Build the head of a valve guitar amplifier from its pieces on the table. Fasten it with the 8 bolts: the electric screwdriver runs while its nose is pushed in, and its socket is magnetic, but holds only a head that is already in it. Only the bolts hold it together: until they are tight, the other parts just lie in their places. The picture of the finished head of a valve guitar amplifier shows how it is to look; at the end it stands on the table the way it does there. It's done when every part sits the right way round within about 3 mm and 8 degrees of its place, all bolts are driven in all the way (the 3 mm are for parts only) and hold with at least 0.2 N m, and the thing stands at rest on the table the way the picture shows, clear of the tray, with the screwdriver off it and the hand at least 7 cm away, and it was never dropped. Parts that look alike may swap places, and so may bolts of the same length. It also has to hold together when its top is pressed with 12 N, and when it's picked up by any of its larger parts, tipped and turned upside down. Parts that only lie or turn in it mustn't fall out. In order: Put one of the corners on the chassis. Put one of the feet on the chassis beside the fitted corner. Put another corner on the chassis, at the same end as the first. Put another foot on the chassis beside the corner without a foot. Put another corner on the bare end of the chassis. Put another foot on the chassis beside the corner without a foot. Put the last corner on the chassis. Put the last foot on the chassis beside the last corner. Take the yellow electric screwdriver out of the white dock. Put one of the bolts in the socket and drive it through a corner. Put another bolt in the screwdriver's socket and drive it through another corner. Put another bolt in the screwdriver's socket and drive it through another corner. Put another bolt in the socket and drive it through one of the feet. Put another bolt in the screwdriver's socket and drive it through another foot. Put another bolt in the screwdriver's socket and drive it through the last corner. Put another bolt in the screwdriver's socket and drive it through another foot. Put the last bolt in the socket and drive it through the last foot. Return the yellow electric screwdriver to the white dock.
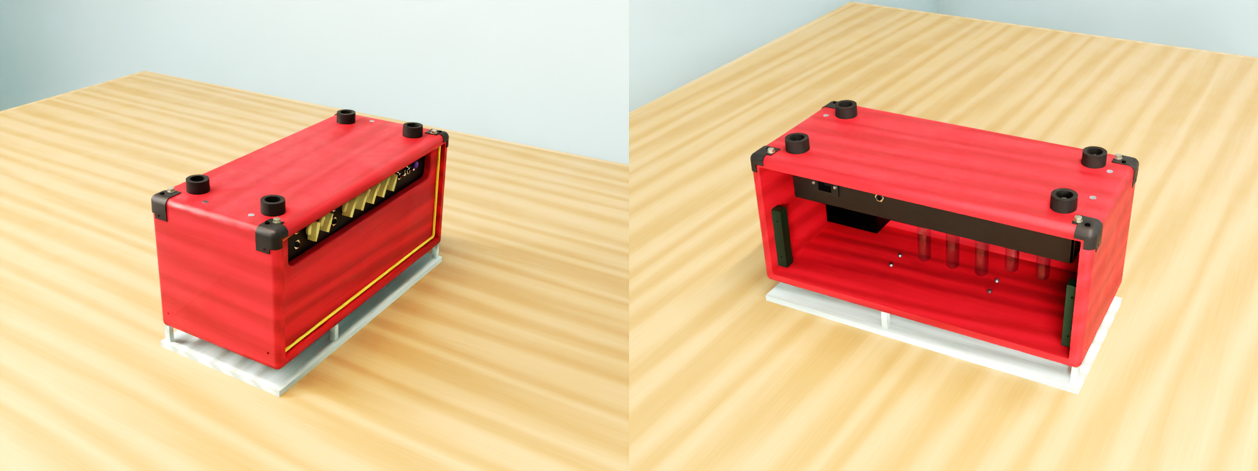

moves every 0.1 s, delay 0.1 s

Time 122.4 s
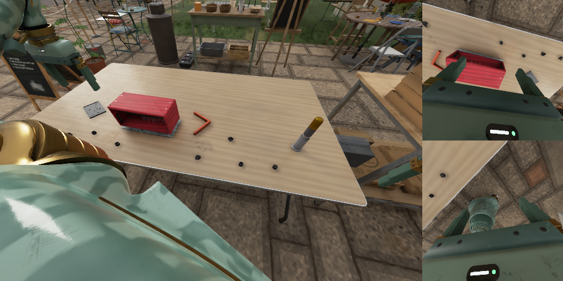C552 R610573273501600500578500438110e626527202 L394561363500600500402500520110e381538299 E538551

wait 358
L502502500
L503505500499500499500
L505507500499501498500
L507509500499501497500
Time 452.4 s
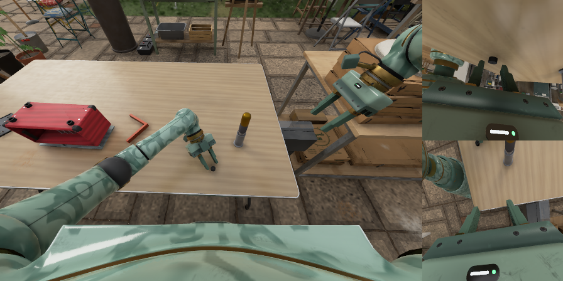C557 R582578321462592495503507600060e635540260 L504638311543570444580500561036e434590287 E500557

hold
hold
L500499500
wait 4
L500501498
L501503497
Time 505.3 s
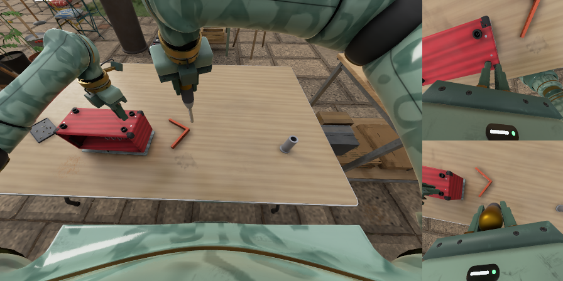C557 R485559334489593535594498533034e563516310 L424592339499600499584500446011e385558283 E500557

B509563500
B509564500
B509565499
B509565499
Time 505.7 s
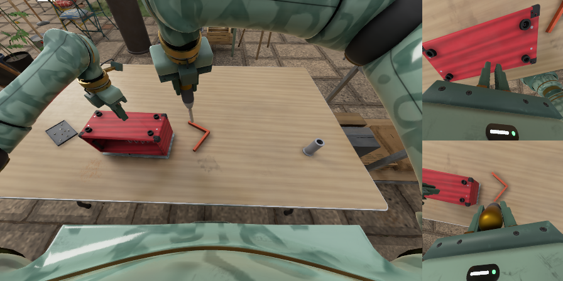C557 R485559334489593535594498533034e563516310 L424592339499600499584500446011e385558283 E500557

B509565500
B509565500
B509564499
B509563499
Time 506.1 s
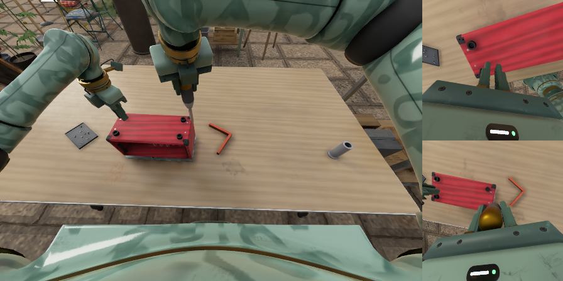C557 R485559334489593535594498533034e563516310 L424592339499600499584500446011e385558283 E500557

B509562500
B509561500
B509560499
B508557499
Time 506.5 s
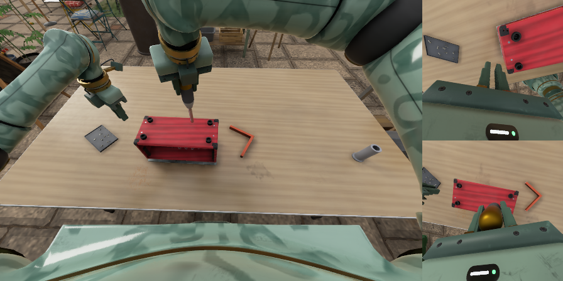C557 R485559334489593535594498533034e563516310 L424592339499600499584500446011e385558283 E500557

B508555500
R501498499 B508552500
B507549499
B506547499
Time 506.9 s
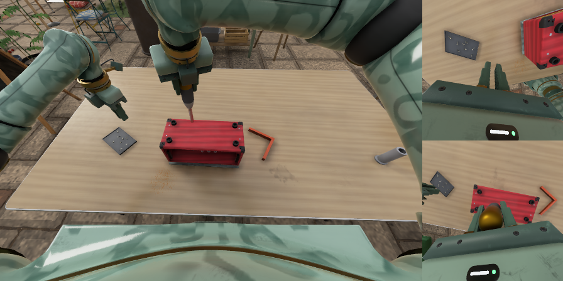C557 R485559335489593535594498533034e563516310 L424592339499600499584500446011e385558283 E500557

B506544500
B506539500
B505536500
B504532500
